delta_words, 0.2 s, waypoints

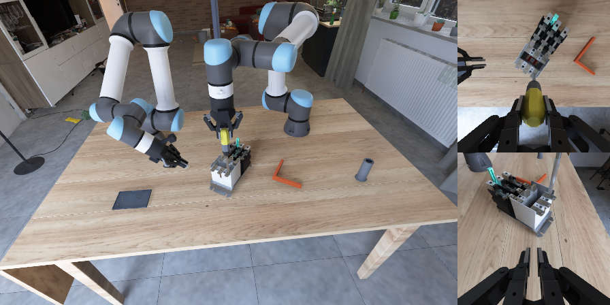R -230 610 665, 71 70 5, 8 -1 -100, 11. L -41 447 633, 0 100 1, 100 0 8, 30. Camera 760, -4 65 76, 100 6 0

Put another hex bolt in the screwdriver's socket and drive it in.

R tipaway 0 L close 30
